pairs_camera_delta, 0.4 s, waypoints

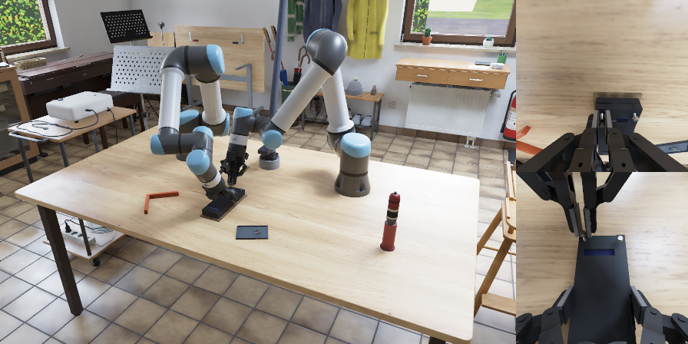R -129 102 1591, 28 50 82, 89 18 -42, 71. L -107 31 1666, -17 98 14, 89 21 -41, 8. Camera 819, -2 -90 -44

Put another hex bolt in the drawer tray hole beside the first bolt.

R: position x=+0 y=-1 z=+0 rotation rx=+0.1 ry=+0.1 rz=+0.0 grip=-11 | L: position x=+0 y=+2 z=+1 rotation rx=-0.4 ry=+0.3 rz=-0.6 grip=-1
